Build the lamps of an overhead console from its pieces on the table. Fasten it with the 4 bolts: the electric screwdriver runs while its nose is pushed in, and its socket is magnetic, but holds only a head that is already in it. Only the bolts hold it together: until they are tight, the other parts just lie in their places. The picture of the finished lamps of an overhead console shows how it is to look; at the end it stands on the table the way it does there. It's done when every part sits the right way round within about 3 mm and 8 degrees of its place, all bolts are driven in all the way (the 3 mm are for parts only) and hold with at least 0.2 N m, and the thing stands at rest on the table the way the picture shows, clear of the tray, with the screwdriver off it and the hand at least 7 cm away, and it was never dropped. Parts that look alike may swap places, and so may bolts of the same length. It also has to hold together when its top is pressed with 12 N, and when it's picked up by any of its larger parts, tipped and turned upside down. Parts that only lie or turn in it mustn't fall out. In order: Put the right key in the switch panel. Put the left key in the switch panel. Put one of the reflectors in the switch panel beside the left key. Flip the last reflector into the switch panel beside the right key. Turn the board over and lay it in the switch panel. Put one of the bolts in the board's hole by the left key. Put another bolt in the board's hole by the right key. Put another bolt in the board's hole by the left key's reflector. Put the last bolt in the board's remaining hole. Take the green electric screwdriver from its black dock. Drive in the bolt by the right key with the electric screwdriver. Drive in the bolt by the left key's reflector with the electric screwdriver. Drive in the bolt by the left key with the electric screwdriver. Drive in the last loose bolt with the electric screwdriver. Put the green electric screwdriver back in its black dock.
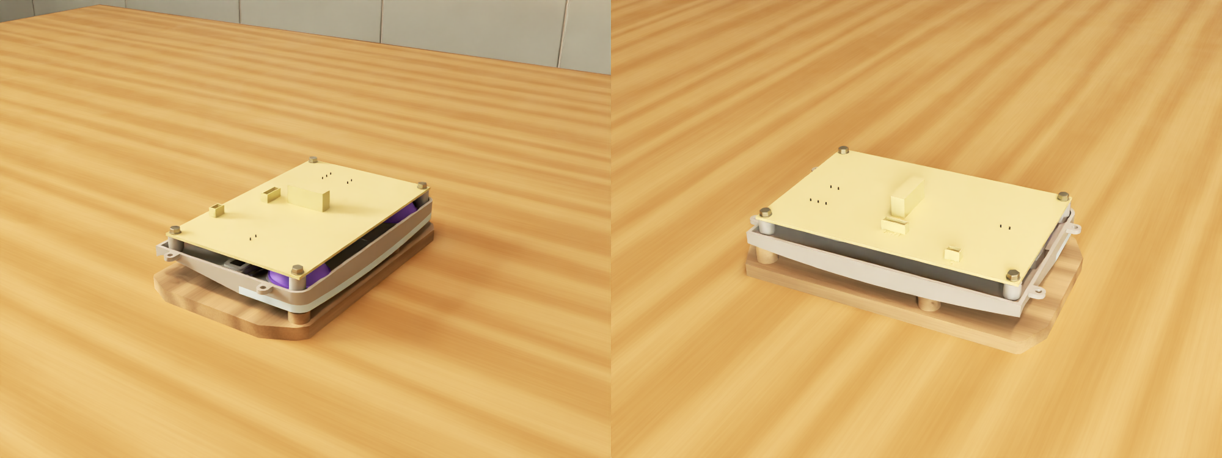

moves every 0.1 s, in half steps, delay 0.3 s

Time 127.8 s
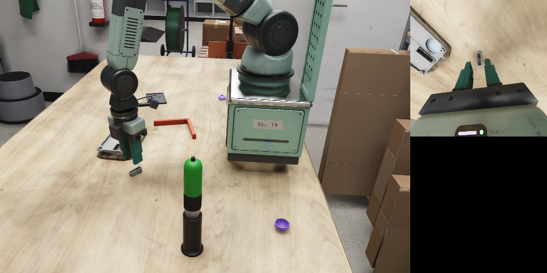C529 R455631452509600502576495435026e474495463

R502526500
R500518500
R500510500
hold
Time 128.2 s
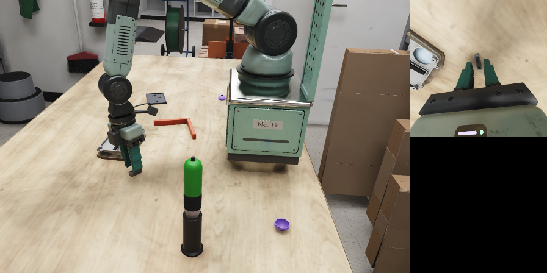C529 R455637451514599496569487429026e468501471

hold
R500500500
hold
hold
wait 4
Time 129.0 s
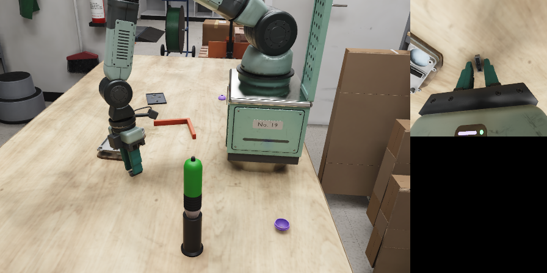C529 R455639451514599496569487429026e467504470

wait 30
R502502502
R504502502500500500496
hold
R500500500500500500496
R500500500500500500505
R500500500500500500505
hold
